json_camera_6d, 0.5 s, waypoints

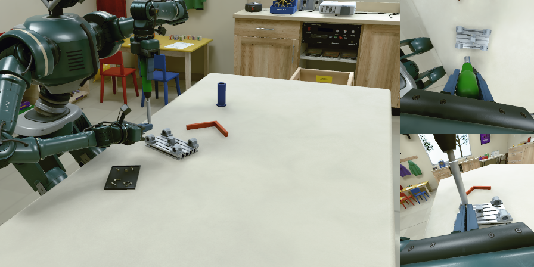R -183 -24 1513, 58 -16 80, 81 23 -54, 3. L -179 -196 1448, 1 92 40, 62 30 -72, 36. Base. Camera 682, -1 -92 -39
{"right": {"position": [-0.183, -0.024, 1.513], "rotation": [0.095, -0.961, -0.260, 0.811, 0.226, -0.540], "gripper": 0.003}, "left": {"position": [-0.179, -0.196, 1.448], "rotation": [0.782, -0.256, 0.569, 0.623, 0.302, -0.721], "gripper": 0.036}, "base": [0.000, 0.000, 0.000]}

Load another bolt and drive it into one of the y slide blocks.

{"right": {"position": [-0.180, -0.025, 1.512], "rotation": [0.065, -0.965, -0.252, 0.898, 0.167, -0.407], "gripper": 0.001}, "left": {"position": [-0.179, -0.196, 1.448], "rotation": [0.782, -0.254, 0.569, 0.623, 0.301, -0.722], "gripper": 0.026}, "base": [0.000, -0.001, 0.000]}
